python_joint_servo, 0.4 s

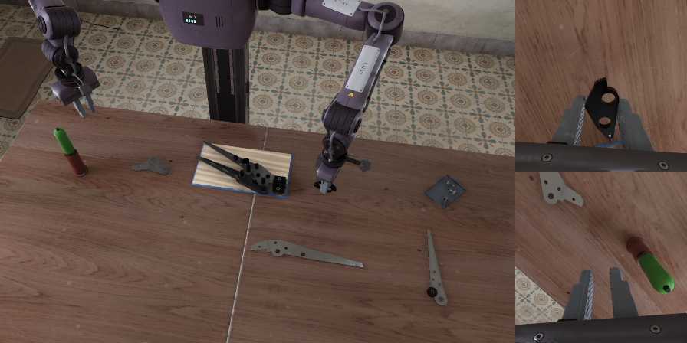R joints 136 58 -131 116 -80 20 86, 428 -289 256, 0 0 -100, 82 -57 0, 18. L joints 100 69 -120 93 -68 3 3, 456 421 87, 1 0 -100, 94 -35 1, 33. Torso joints 722. Base. Camera 1206 315 1170, -57 -8 -81, -15 99 1
right.servo_j([2.365, 1.009, -2.279, 2.020, -1.391, 0.348, 1.509])
right.gripper.move(0.018)
left.servo_j([1.747, 1.207, -2.099, 1.616, -1.195, 0.046, 0.047])
left.gripper.move(0.033)
torso.move(0.722)
base.move(0.000, 0.000, 0.000)

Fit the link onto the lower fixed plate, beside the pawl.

right.servo_j([2.368, 1.009, -2.277, 2.019, -1.394, 0.351, 1.508])
left.servo_j([1.785, 1.153, -2.026, 1.867, -1.300, 0.000, 0.793])
left.gripper.move(0.023)
torso.move(0.720)
